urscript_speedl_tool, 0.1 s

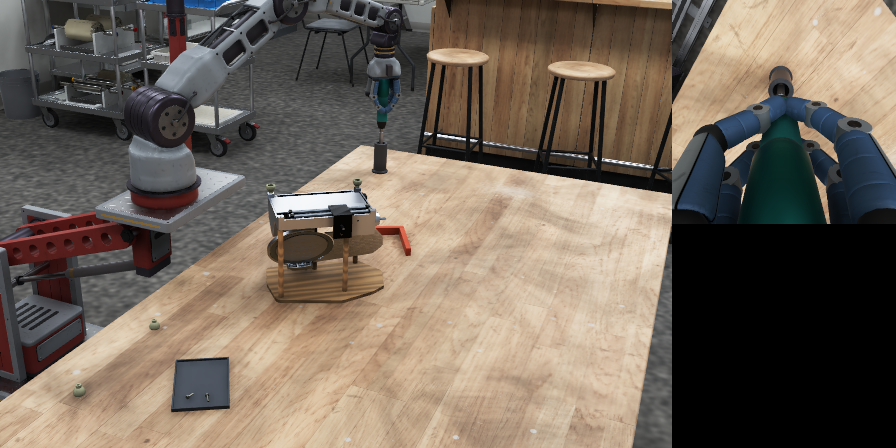R 151 627 2292, 2 100 0, 96 -2 28, 0, tips 21 -5 144, 18 7 146, -18 4 144, -18 -7 145. Base. Camera 825, 1 40 92, 100 -2 0

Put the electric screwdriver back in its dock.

speedl(in_tool([-0.002, -0.005, 0.107, 0.00, 0.00, 0.00]), a=5)
rq_move(255)
set_thumb([0.000, 0.000, 0.000])
set_index([0.000, 0.000, 0.000])
set_middle([0.000, 0.000, 0.000])
set_ring([0.000, 0.000, 0.000])
set_base([0.000, 0.000, 0.00])
